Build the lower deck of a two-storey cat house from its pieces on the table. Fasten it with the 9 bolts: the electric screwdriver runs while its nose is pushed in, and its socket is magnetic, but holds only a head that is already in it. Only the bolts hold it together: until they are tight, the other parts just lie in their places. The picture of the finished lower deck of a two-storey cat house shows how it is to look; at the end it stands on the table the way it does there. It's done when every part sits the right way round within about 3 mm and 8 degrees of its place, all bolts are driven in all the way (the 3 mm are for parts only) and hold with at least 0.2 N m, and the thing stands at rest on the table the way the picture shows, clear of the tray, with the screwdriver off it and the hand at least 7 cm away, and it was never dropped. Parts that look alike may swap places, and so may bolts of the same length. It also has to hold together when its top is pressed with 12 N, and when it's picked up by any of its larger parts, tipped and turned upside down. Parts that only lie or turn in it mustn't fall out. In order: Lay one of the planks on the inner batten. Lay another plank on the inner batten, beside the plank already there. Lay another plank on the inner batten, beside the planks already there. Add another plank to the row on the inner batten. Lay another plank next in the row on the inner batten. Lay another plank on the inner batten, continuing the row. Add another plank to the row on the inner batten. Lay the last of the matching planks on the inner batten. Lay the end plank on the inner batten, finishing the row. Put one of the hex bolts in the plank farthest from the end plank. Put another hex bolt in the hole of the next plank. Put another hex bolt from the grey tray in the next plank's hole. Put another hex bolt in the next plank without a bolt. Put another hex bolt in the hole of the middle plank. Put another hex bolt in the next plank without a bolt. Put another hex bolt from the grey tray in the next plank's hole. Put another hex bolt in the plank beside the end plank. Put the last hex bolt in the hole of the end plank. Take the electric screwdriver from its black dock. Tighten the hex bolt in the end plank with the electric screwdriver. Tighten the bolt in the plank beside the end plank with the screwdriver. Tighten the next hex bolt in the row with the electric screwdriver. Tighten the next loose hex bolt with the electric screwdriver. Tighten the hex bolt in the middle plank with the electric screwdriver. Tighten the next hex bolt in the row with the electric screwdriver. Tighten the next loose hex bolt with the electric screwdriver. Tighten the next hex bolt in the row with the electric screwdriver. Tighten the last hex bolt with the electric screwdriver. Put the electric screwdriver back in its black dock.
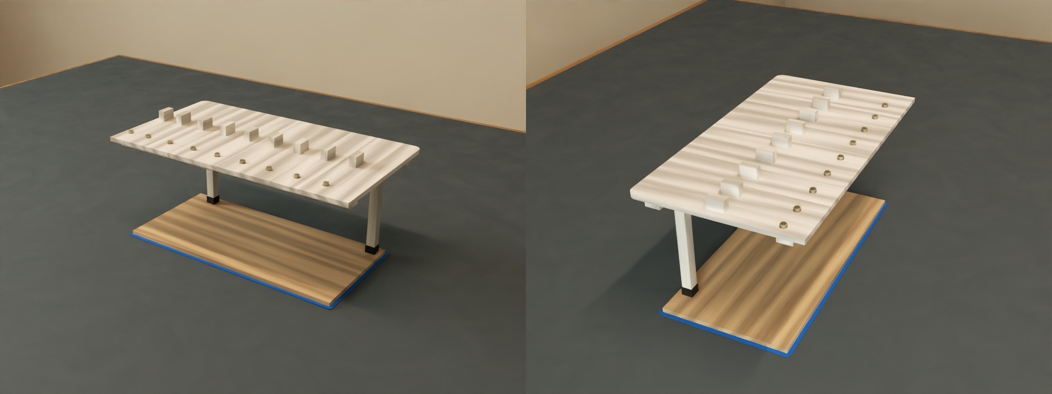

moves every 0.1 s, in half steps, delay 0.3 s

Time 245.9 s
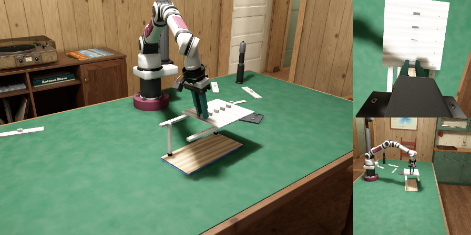C524 R522607490521596519568500427017

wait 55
R500504500500500500514
R500504500500500500513
hold
hold
R500490500
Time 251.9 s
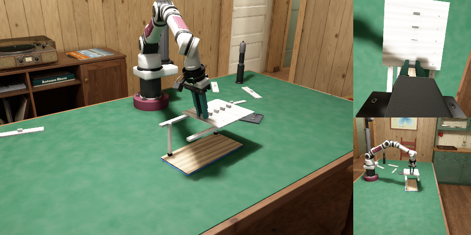C524 R522607490521596519568500427017

R500470500
R510462519
R526472551
R541486580
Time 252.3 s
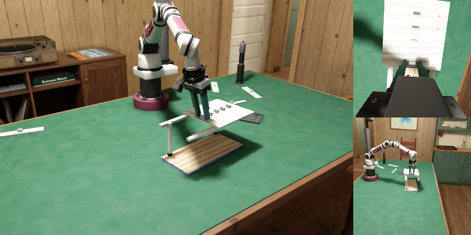C524 R522606490520596519568500427030

R547496593502502502500
R549500597502506502494
R549500597504508504500
R547498597505512506500
